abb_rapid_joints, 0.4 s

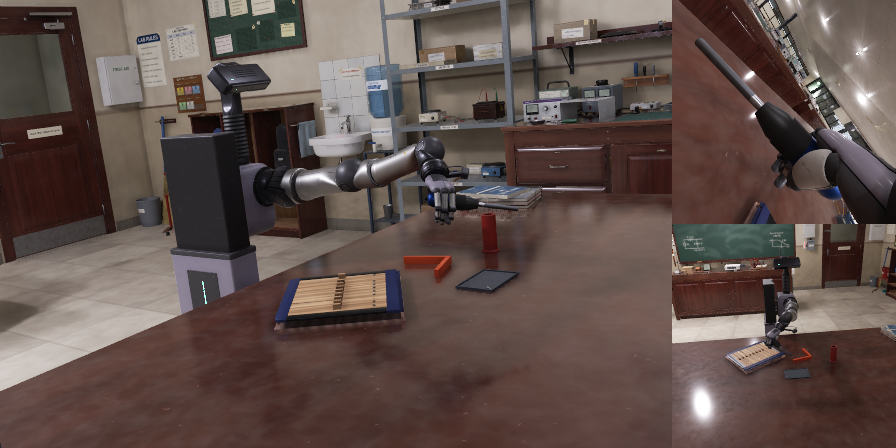R joints 41 95 -91 18 105 -65 32, -132 -809 181, -28 -9 -96, -69 -67 27, 0, tips 12 50 97, 17 40 99, 4 30 99, -9 38 95. Torso joints 607. Base. Camera -1496 -1586 526, 76 61 -20, 60 -79 -11
MoveAbsJ [40.9,95.1,-90.9,18.2,104.8,-65.2,31.5], vmax, fine, tool0;
g_MoveTo 0.0;
Set_thumb [12.1,50.0,96.8];
Set_index [17.4,39.8,98.9];
Set_middle [4.3,30.0,99.2];
Set_ring [-9.0,38.4,95.1];
Set_torso [606.8];
Set_base [0.0,0.0,0.0];

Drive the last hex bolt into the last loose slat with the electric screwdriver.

MoveAbsJ [30.0,99.0,-90.3,24.1,125.2,-84.9,38.1], vmax, fine, tool0;
Set_thumb [20.5,61.2,91.6];
Set_index [16.7,37.5,98.9];
Set_middle [4.3,27.7,97.9];
Set_ring [-8.9,38.0,94.9];
Set_base [-0.1,0.0,0.0];
